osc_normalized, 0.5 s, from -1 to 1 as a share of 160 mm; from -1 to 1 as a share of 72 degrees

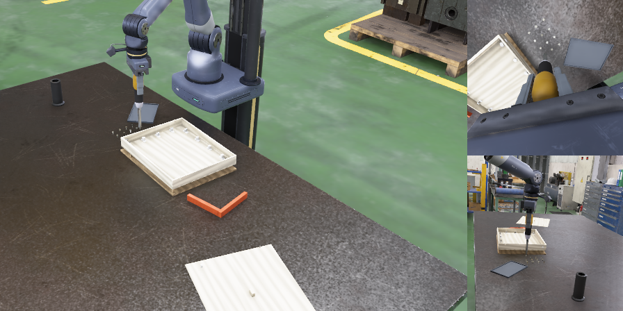R 491 148 180, 0 0 -100, -34 -94 0, 36. Base. Camera 1514 1648 1062, -60 -59 -54, -73 68 5

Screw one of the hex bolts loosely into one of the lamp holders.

[0.019, -0.016, 0.010, 0.000, 0.000, 0.000, 1.00, 0.000, 0.000, 0.000]
